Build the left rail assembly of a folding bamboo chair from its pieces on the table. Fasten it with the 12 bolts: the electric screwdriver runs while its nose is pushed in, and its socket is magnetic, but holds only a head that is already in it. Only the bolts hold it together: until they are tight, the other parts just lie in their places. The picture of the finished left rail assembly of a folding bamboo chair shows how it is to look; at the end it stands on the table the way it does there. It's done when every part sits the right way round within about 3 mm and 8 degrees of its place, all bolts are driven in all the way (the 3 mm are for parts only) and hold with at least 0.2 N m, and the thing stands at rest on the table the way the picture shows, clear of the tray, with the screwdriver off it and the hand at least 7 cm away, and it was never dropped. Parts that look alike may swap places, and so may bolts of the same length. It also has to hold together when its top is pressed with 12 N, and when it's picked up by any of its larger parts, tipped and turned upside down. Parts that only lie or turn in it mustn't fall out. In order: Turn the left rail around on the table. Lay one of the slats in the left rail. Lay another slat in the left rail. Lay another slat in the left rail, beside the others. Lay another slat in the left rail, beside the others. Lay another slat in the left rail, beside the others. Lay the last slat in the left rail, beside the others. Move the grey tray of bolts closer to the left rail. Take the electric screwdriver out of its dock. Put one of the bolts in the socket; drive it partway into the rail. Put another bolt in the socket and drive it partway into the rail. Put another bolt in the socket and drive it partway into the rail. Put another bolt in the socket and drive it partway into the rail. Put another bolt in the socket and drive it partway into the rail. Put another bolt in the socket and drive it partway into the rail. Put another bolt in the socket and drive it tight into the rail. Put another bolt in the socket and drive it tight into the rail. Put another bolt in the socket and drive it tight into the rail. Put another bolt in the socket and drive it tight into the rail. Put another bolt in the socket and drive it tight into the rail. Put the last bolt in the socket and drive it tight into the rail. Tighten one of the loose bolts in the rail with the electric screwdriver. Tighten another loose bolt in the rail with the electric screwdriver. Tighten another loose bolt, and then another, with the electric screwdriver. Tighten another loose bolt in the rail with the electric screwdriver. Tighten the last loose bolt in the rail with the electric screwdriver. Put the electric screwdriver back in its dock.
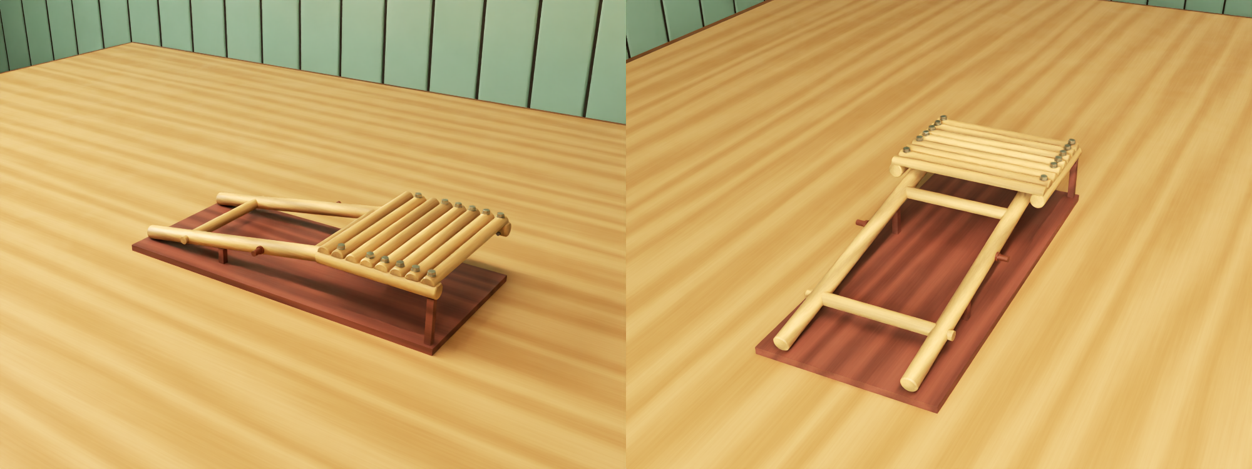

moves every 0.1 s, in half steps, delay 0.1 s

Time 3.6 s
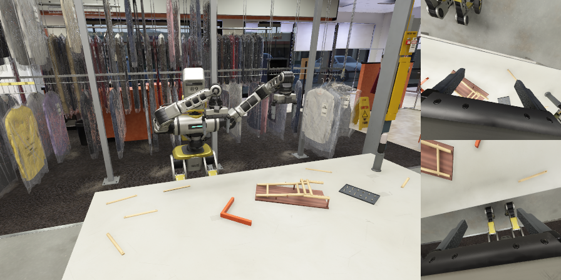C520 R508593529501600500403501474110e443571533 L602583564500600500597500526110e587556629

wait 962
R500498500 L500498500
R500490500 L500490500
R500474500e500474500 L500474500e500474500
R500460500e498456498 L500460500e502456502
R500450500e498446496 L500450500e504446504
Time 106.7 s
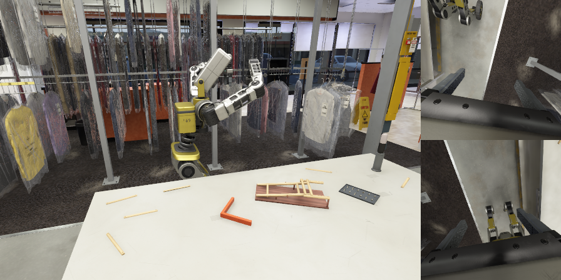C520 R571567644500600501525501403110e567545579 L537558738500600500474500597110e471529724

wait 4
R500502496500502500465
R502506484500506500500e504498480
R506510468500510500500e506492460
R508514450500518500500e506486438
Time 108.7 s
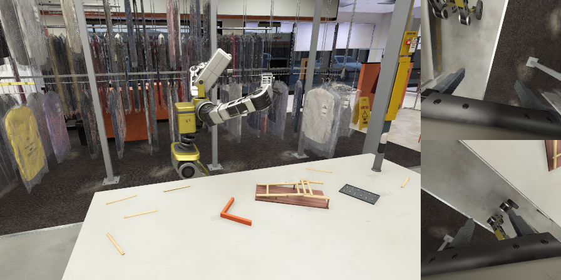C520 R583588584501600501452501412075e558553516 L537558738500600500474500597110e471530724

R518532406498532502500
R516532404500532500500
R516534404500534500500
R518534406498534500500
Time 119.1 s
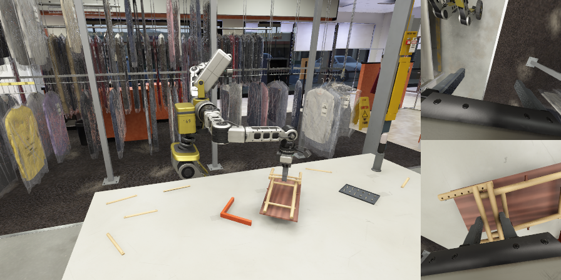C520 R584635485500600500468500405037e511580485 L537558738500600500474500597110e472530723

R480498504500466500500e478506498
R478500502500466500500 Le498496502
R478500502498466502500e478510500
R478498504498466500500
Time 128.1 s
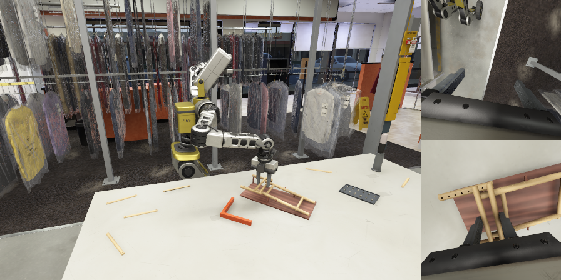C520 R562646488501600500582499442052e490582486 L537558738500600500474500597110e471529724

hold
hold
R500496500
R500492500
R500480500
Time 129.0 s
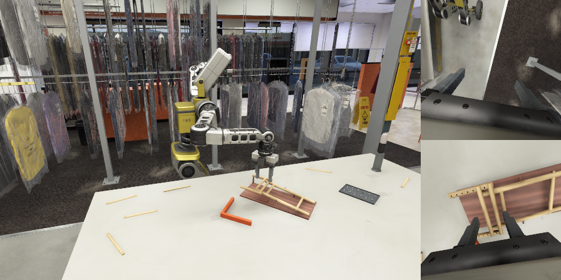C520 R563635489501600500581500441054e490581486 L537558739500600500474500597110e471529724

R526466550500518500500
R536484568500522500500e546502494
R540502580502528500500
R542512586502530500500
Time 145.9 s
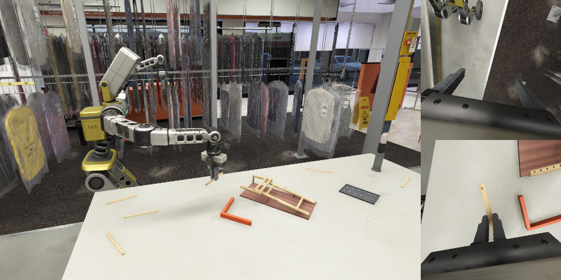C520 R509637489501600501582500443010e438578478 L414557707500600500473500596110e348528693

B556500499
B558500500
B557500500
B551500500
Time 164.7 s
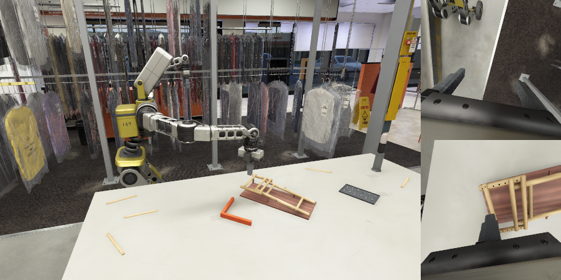C520 R548637499501600501582500443000e476578489 L453558717500600500473500596110e387528703

R480498508500508500540
R460494516500514500539
R442492524500522500500
R426490530500530500500
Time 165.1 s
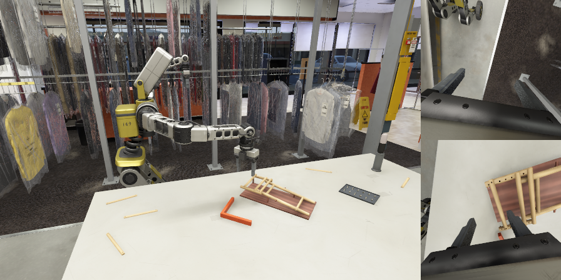C520 R539636502501600500575499434070e469578482 L453558717500600500473500596110e387528703

R414488538502536502500
R408486542502538502500
R404488540500538502500
R410490536500534502500
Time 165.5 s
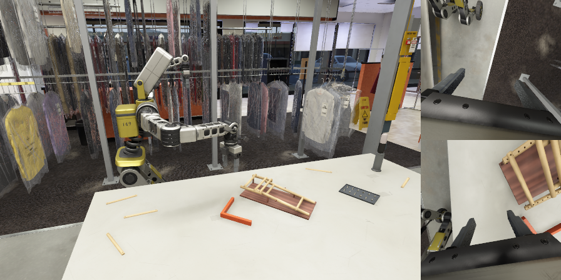C520 R519633510501600500554499416070e457577473 L453558717500600500473500596110e387528703

R422490532502530502500
R442492526502524502500
R460496516502516502500
R478500508500508502500
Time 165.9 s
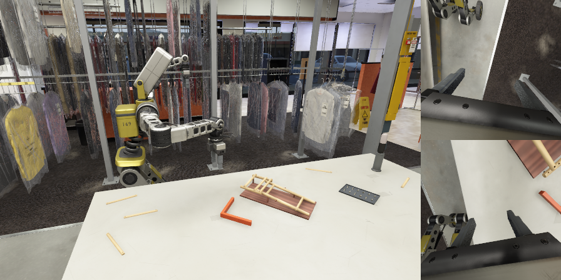C520 R507631516501600500539500408070e451576470 L453558717500600500473500596110e387528703

hold
R498500500
hold
hold
B499500500
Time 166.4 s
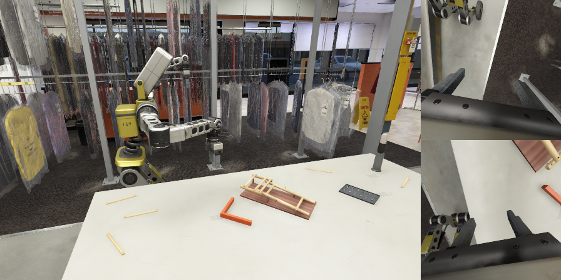C520 R505631516500600500537500407070e450576469 L453558717500600500473500596110e387528703

B491500500
B478500500
B464500499
L496498498 B452500499
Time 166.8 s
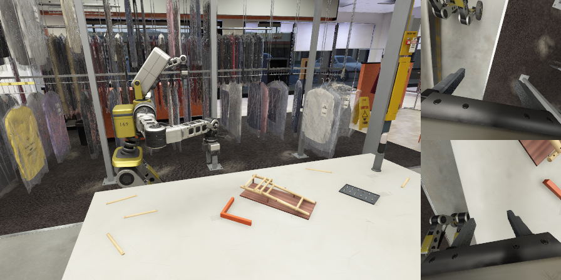C520 R499631514500600500537500407070e445576468 L447558716499600500473500596110e383528702

B445500499
B442500499
B443500499
B448500499
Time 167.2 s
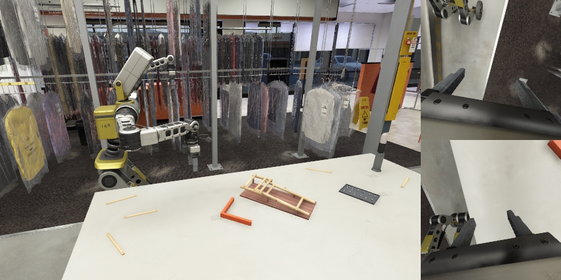C520 R475631508500600500536500407070e423576462 L423558709500600500474500596110e361528696

L500500502 B457500500
B469500500
B484500500
L504502500
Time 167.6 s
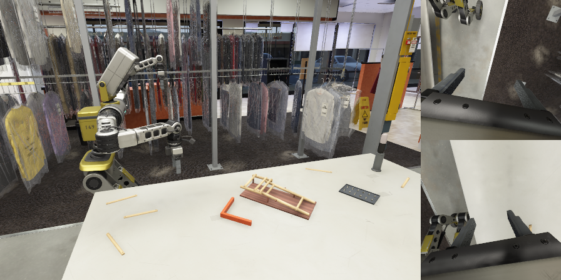C520 R457631503500600500536500407070e403576457 L406557705500600500474500597110e341528691

hold
hold
hold
hold
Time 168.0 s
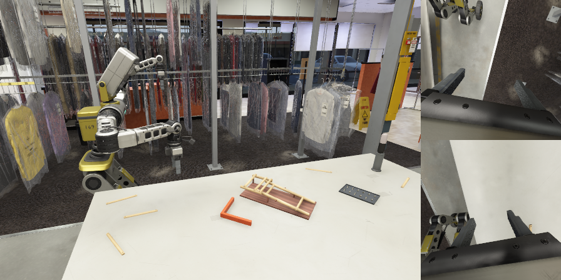C520 R458631503500600500536500407070e402576457 L407558705500600500474500597110e341528691

hold
hold
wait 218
R504500498500498500500
R512498494500494500500
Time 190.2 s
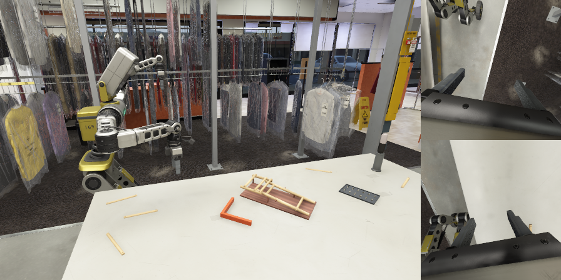C520 R458631503500600500537500407070e402576457 L406558705500600500474500597110e341528691

R526494490500490500500
R540490484500484500500
R554488476500476500500
R568488470500472500500
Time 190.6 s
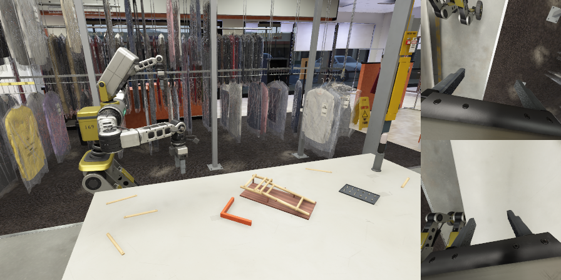C520 R467629499500600500548501412070e407576459 L406558705500600500474500597110e341528691

R576488468500468500500
R578488468500466500500
R578486468500466498500
R578486466498468498500
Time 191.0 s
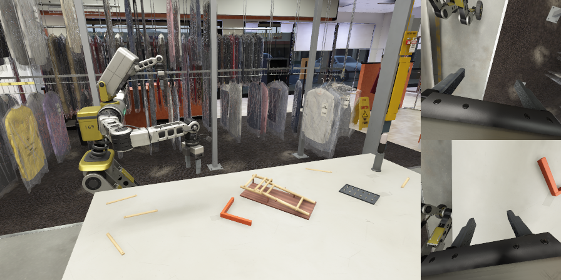C520 R484626492499600501569501427070e417577465 L406558705500600500474500597110e341528691

R574486468498470498500
R564488472500474498500
R550490478500480498500
R536492484498486498500
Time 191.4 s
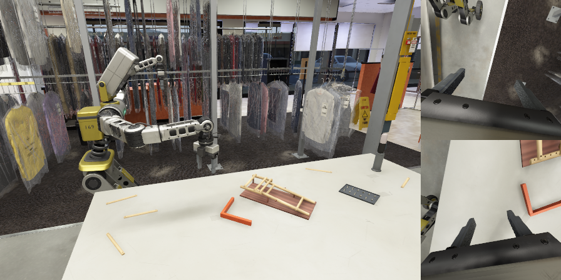C520 R497624487500600501581501441070e425576472 L406558705500600500474500597110e341528691

R522496490498492498500
R508498496498496500500
hold
hold
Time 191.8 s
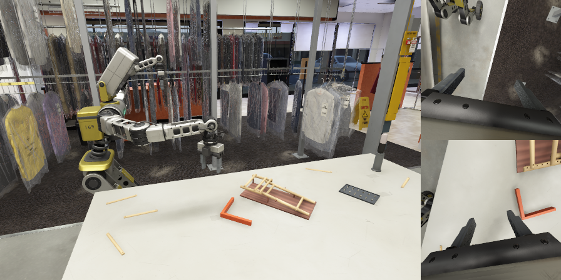C520 R501623485500600500584500446070e429576476 L406558705500600500474500597110e341528691

hold
hold
B505500500
B516500500
B531500500
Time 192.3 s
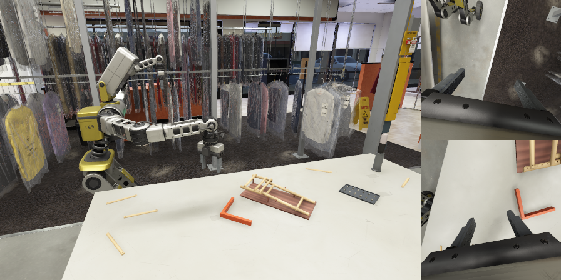C520 R502623485500600500584500446070e432576477 L407557705500600500474500597110e343528691

B543500500
B552500500
B557500500
B559500500
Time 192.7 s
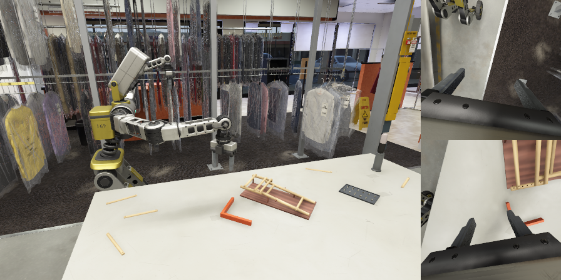C520 R521623490500600500584500446070e453576483 L427558710500600500474500597110e365528697

B556500500
R500500500 B549500501
B539500501
B527500500
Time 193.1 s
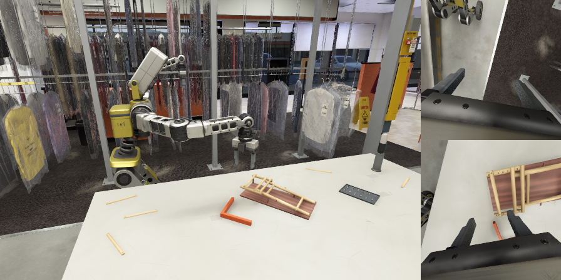C520 R545623497500600500584500446070e475576489 L450558716499600500474500596110e386528702

B513500499
hold
hold
hold
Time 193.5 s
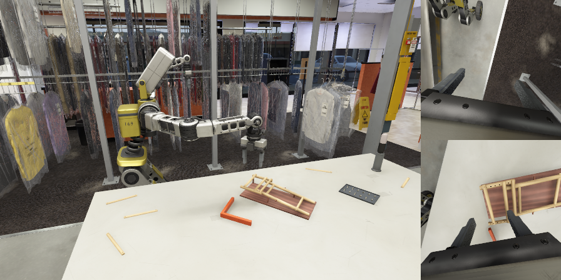C520 R549623498500600500584500446070e478576489 L455558718500600500474500597110e389528703

hold
hold
hold
hold
hold
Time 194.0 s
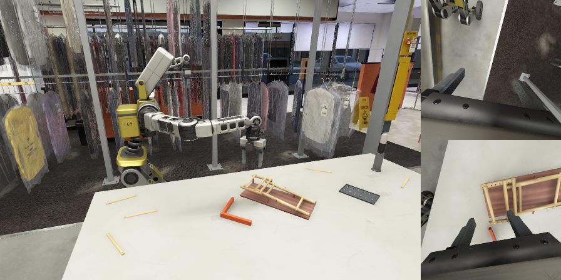C520 R549623498500600500584500446070e478576489 L455558718500600500474500597110e389528703

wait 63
R500500500500500500460
R500510500500500500460
R498522500500500500460
R496536500500500500482
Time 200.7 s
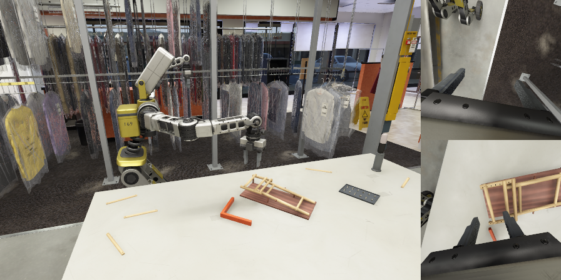C520 R549625498500600500584500446028e478576489 L455558718500600500474500597110e389528703

R496548500
R498558500
R498562500502500500500
R498554500
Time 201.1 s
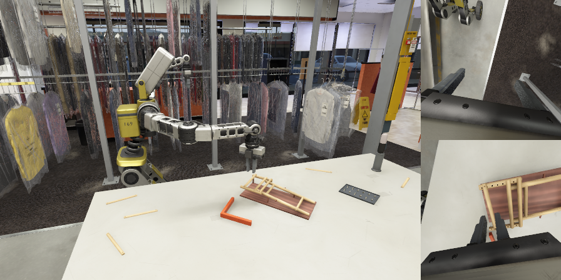C520 R549634498500600500584500446019e477580488 L455558718500600500474500597110e389528703

R498540500
R500524500
R502514500
R502508500
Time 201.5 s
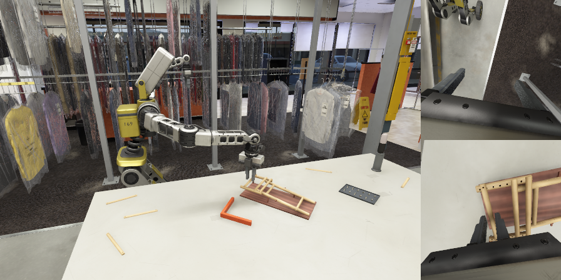C520 R548644498500600501584501446019e477583489 L455558718500600500474500597110e389528703

hold
hold
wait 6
R500500498500500500497
R500500498500500500509
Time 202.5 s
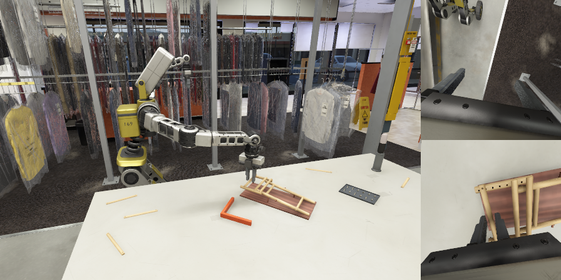C520 R549645498500600501584500446019e477584489 L455558718500600500474500597110e389528703

R500500500500500500497
hold
hold
R500500500500500500497
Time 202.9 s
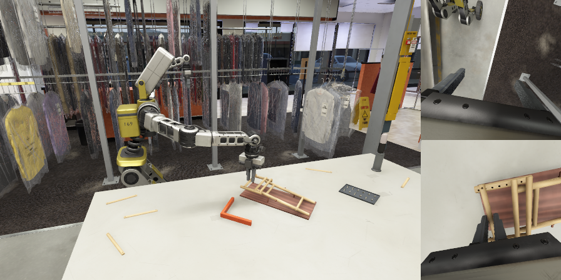C520 R549645498500600501584500446013e477584489 L455558718500600500474500597110e389528703

hold
hold
hold
hold
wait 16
